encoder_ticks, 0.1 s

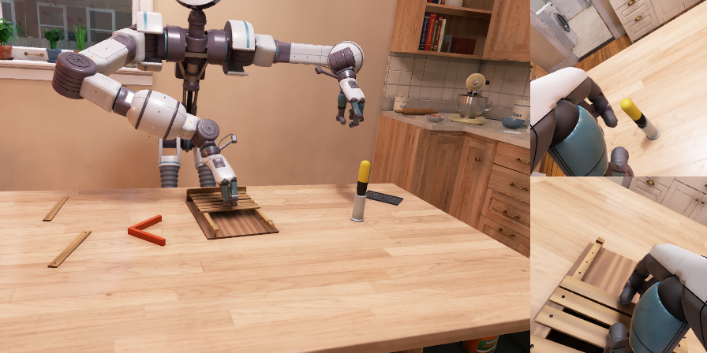R joints 97 31 -110 110 27 -59 104, 648 48 42, -2 20 -98, 100 6 0, 17, tips 24 32 133, 26 84 136, 8 54 93. L joints 78 90 -59 123 63 -60 47, 598 477 305, 1 0 -100, -99 -12 -1, 18, tips 24 -31 134, 25 -85 136, 8 -55 93. Torso joints 492. Base. Camera 1924 -261 539, -91 30 -29, 29 95 8
3152,2401,801,3296,2352,1371,3228,17,24,32,133,26,84,136,8,54,93,2936,3076,1381,3444,2764,1360,2578,18,24,-31,134,25,-85,136,8,-55,93,492,0,0,2048

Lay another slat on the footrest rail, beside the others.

3159,2413,804,3311,2358,1366,3225,19,24,31,133,26,86,136,8,54,93,2937,3077,1382,3445,2764,1359,2579,18,24,-31,134,26,-85,136,8,-55,93,492,0,0,2048
